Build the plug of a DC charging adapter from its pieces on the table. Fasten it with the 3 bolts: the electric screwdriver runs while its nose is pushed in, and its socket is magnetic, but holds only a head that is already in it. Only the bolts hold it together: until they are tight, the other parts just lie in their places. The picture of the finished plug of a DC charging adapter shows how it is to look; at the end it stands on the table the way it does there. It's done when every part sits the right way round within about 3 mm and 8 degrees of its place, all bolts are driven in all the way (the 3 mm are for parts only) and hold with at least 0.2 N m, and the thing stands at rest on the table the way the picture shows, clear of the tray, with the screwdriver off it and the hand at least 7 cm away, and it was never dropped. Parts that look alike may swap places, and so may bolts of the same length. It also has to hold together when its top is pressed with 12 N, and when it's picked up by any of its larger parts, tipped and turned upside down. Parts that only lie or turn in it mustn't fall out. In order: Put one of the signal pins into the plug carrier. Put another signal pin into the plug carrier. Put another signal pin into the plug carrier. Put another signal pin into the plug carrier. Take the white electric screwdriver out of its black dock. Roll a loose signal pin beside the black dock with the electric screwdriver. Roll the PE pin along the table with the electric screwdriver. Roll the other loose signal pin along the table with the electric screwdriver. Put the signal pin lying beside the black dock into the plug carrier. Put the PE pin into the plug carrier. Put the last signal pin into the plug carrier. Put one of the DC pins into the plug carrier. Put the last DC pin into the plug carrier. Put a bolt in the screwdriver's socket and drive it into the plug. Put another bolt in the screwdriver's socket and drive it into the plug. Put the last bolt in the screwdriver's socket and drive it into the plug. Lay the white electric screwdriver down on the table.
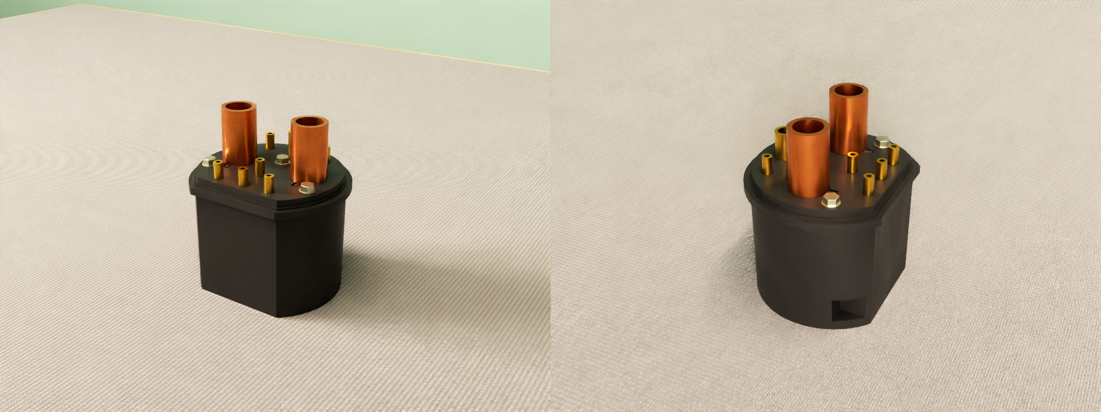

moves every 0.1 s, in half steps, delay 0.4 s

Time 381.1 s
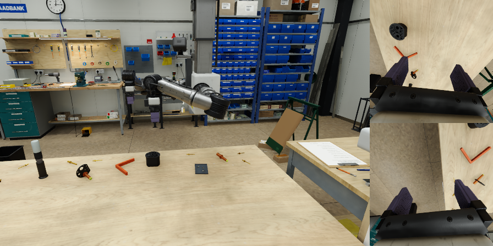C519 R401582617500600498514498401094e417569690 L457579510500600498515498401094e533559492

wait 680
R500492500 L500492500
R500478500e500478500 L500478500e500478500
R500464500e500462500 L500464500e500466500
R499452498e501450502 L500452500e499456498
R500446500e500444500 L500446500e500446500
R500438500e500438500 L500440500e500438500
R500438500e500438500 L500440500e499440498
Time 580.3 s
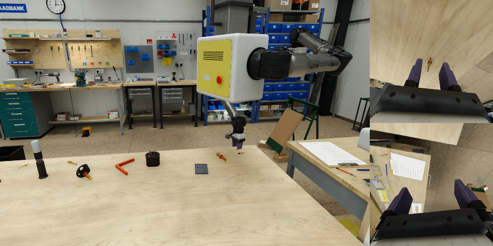C519 R658523577500600502455498589094e667510503 L585657589500600502458498591040e554558643

L501532502
L501522502
L501512502
L501506502
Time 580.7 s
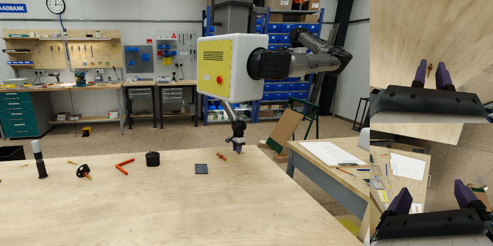C519 R658523577500600502455498589094e667510503 L586665589500600502458498591024e555562641

hold
hold
hold
hold
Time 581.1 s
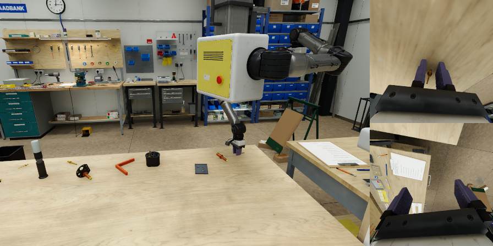C519 R658523577500600502455498589094e667510503 L586669589500600502458498591024e556565638

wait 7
L499502498
L499504498
L499506498
L499506498
hold
hold
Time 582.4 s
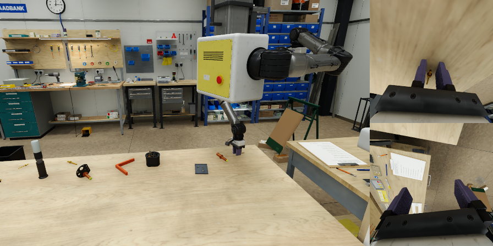C519 R658523577500600502455498589094e667510503 L586669589500600502458498591024e556565638

L501500502501500502476
hold
L500500500500500500500
hold
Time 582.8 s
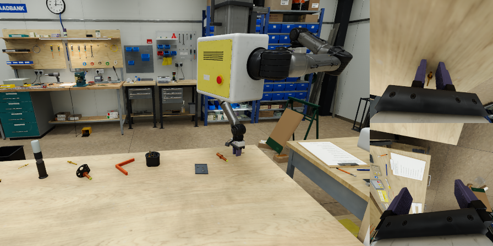C519 R658523577500600502455498589094e667510503 L586670589500600502458498591024e556566638

hold
hold
hold
hold
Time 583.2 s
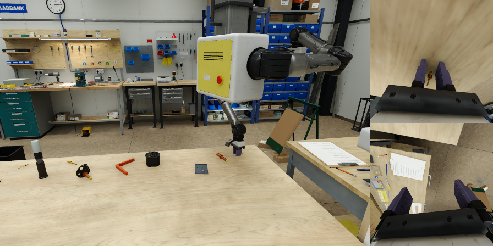C519 R658523577500600502455498589094e667510503 L586670589499600502458498591021e556566638

hold
hold
hold
hold
